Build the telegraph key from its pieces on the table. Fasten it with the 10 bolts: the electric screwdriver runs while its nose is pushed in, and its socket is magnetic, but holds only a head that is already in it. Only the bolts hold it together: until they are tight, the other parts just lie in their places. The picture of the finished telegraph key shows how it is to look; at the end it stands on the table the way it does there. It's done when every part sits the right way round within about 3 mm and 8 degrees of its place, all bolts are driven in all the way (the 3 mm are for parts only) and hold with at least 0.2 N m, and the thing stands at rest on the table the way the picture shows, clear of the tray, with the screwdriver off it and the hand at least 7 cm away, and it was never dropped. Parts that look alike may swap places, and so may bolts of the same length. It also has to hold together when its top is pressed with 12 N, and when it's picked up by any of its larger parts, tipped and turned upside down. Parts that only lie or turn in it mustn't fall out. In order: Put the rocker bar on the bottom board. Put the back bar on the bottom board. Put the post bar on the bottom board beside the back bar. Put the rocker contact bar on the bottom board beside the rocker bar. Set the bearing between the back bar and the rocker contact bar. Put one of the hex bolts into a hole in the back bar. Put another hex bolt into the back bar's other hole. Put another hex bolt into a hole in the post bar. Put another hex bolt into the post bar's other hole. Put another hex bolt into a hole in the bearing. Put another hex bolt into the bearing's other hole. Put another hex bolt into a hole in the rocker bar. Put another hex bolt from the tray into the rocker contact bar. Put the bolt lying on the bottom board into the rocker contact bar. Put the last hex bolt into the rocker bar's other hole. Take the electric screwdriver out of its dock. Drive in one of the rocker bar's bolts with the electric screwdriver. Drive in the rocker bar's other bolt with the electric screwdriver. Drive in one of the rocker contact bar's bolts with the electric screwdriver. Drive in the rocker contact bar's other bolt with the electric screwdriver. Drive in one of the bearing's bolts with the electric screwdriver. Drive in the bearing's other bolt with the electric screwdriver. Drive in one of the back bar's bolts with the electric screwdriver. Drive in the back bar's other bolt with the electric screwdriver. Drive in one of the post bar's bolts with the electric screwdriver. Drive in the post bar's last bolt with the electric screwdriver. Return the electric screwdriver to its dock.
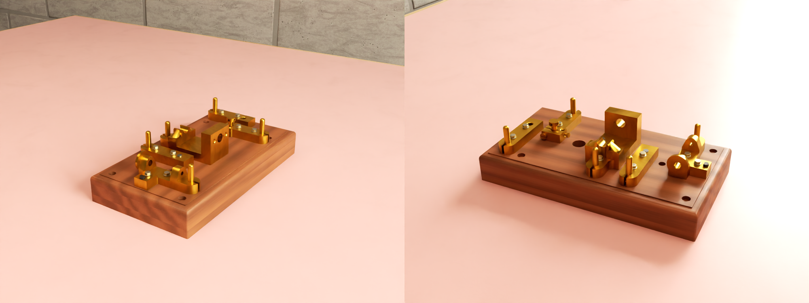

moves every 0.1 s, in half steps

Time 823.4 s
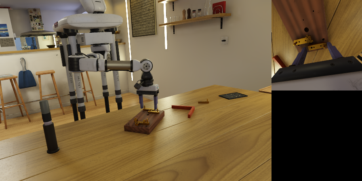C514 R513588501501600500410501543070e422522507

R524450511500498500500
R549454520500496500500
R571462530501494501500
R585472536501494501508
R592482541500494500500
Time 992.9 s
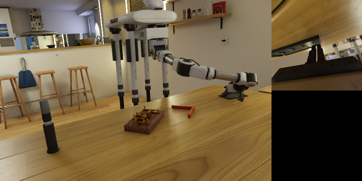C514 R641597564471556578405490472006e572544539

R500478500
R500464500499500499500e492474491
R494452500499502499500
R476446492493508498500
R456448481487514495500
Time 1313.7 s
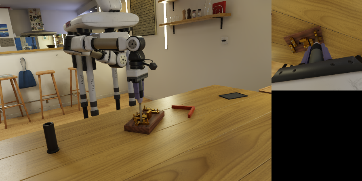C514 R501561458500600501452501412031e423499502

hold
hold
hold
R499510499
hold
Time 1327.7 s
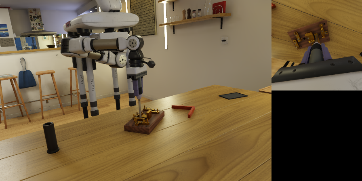C514 R500560469500600501452500412031e417501505

hold
hold
hold
R501508499
hold
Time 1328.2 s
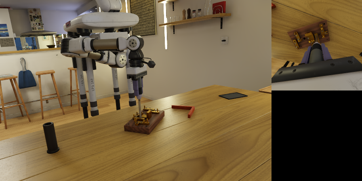C514 R500560469499600501452500412031e418501505

hold
R501508499
hold
hold
hold
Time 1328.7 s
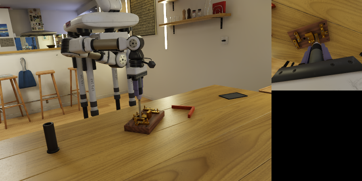C514 R500561469499600501452500412031e418501505

R499508499
hold
hold
R500510497
hold
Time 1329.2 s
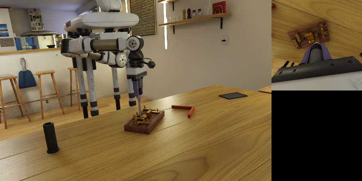C514 R500561469500600501453501412031e417502505

R500510500
hold
hold
hold
hold
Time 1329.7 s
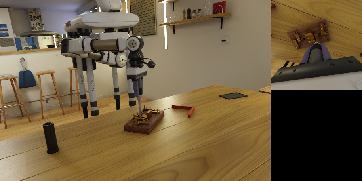C514 R500561469500600501452500412031e417502505

hold
hold
hold
hold
hold
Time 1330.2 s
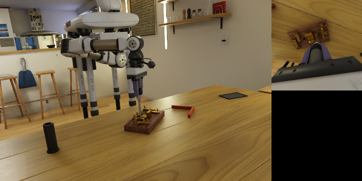C514 R500561469500600501452500412031e417502505

hold
hold
hold
hold
hold
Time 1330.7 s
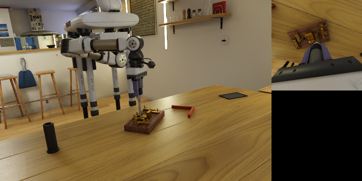C514 R500561469500600501452500412031e417502505

hold
hold
hold
hold
hold
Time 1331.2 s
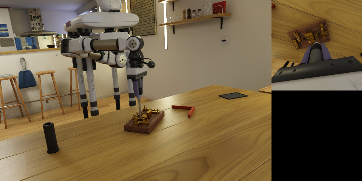C514 R500561469500600501452500412031e417502505

hold
hold
hold
hold
hold
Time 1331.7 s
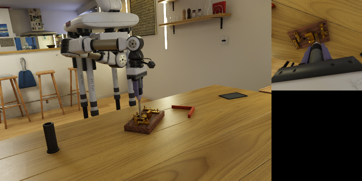C514 R500561469500600501452500412031e417502505

hold
R499502499
R499492499
R500478500
R500462500
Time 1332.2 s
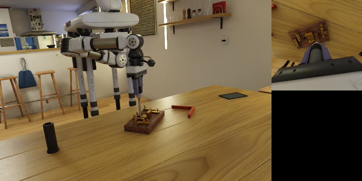C514 R500558469500600501452500412031e417501505

R488456505
R473474514
R471492516
R483504511
R494506505
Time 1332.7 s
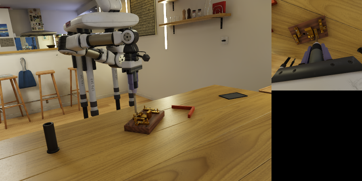C514 R495553472500600500452500412031e413498509

R499504501
hold
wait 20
R497500500
R497502500
R499504501
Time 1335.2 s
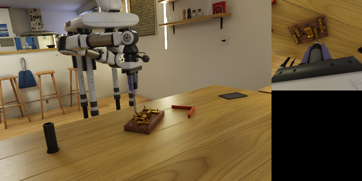C514 R495555472499600501452500412031e413499510

R500506500
R500508500
R500508500
R499506501
R497506500
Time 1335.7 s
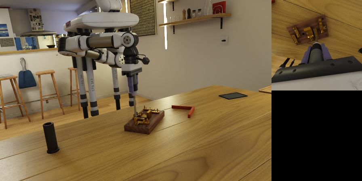C514 R495557472499600501452500412031e413500509

R499506499
R501506499
R503506500
R501510501
R500512500
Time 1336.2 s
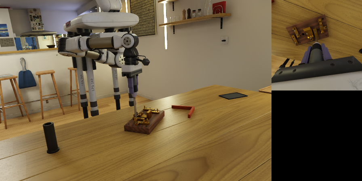C514 R495558472499600500452500412031e413500509

R500510500
R500510500
hold
hold
R499508501
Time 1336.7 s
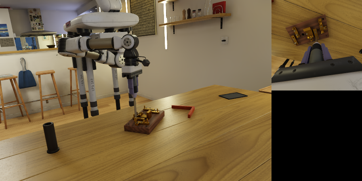C514 R495559472500600500452500412031e413501509

R500508500
hold
R501508499
hold
R500508500
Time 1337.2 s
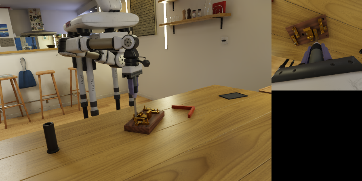C514 R495559472499600500452500412031e413501509

hold
R500510500
hold
hold
hold
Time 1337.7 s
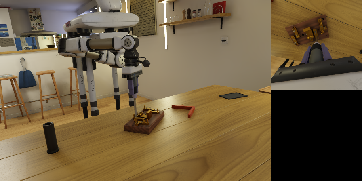C514 R495559472499600500452500412031e413501509

R500510500
hold
hold
hold
R499508499
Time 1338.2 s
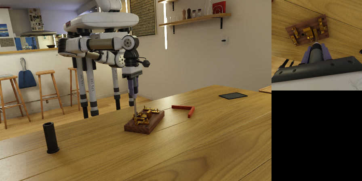C514 R495560472499600500452500412031e413501509

hold
hold
R500508497
hold
R500508500
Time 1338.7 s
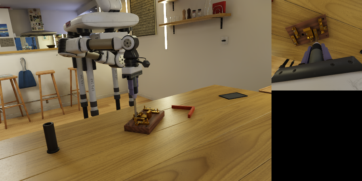C514 R495560472499600501452501412031e413501509

hold
hold
R499508501
R499510501
hold
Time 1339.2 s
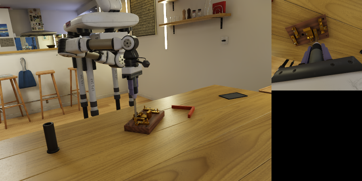C514 R495560472500600500452500412031e412501509

hold
hold
hold
R499508499
hold
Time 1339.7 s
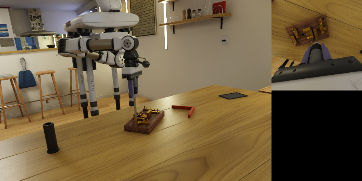C514 R495560472500600500452500412031e412501509

hold
hold
hold
R499510499
hold
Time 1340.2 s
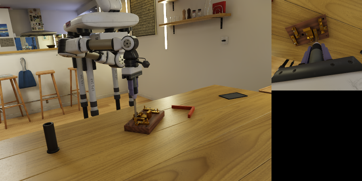C514 R495560472500600501452500412031e412502509

R500508500
hold
hold
R499508499
R500510497
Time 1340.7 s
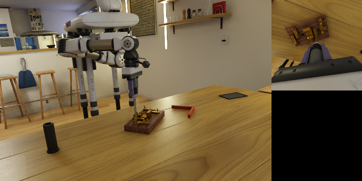C514 R495560472500600500452500412031e412501509

hold
hold
hold
hold
R500508500
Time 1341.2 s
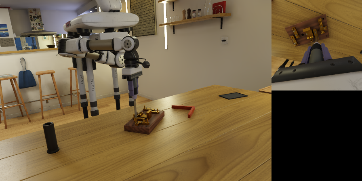C514 R495561472499600501452501412031e413502509

R499508501
hold
R500508500
hold
hold
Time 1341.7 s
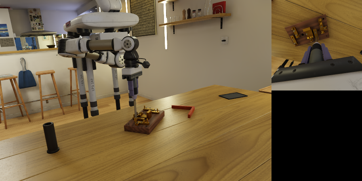C514 R495561472500600500453500412031e412502509

hold
R499510499
hold
hold
hold
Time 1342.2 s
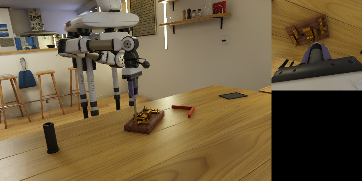C514 R495561472500600501452500412031e412502509

hold
hold
hold
hold
hold
hold
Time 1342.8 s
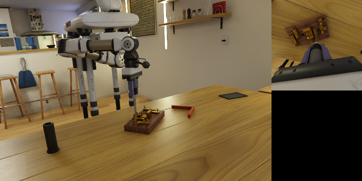C514 R495561472500600501452500412031e412502509

hold
hold
hold
hold
hold
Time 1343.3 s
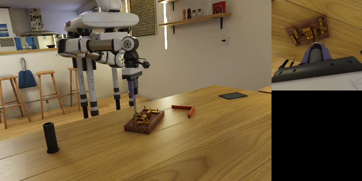C514 R495561472500600501452500412031e412502509

hold
hold
hold
hold
hold
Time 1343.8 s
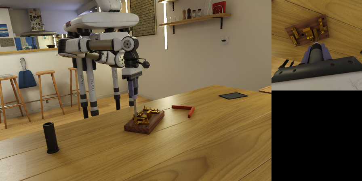C514 R495561472500600501452500412031e412502509

hold
hold
hold
hold
hold
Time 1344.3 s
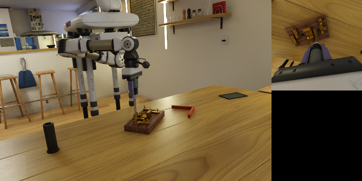C514 R495561472500600501452500412031e412502509

hold
R500508500
R500500500
R500488500
R499476499
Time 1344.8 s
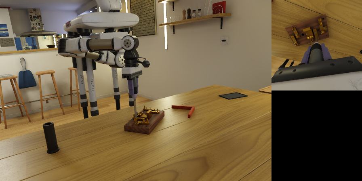C514 R495560472500600501452500412031e413501509

R497464497
R499452501
R502450509
R512466527
R518488543
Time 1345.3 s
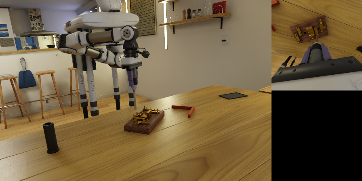C514 R495549474500600501452500412031e413496511

R517510539
R511522520
R505522509
R503516503
R500508500
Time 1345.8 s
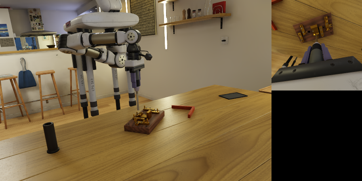C514 R498554480499600501452500412031e413497510

hold
hold
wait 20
R501502501
R501506501
R500508500
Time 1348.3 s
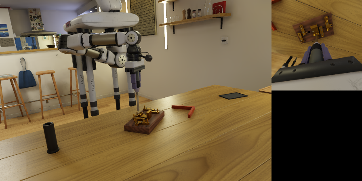C514 R498555480499600501452500412031e413497510

R500510500
R500508500
R500504500
R500504500
R500504503
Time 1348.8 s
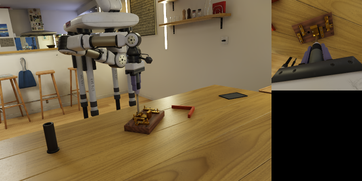C514 R498557480499600501452500412031e413498510

R500504503
R499504501
R500506500
R499510499
R499512499
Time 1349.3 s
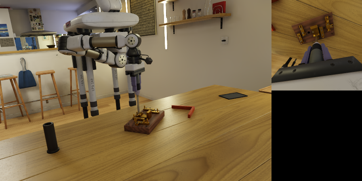C514 R498558480500600500452500412031e413499510

R497510500
R500510500
hold
R500510500
R499510499
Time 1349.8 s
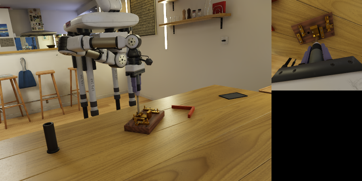C514 R498559480500600500452500412031e413499509

hold
R499508499
hold
hold
R500510500
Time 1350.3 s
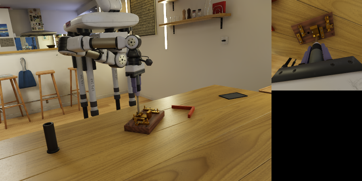C514 R498559480500600501452501412031e413499509

hold
hold
hold
hold
hold
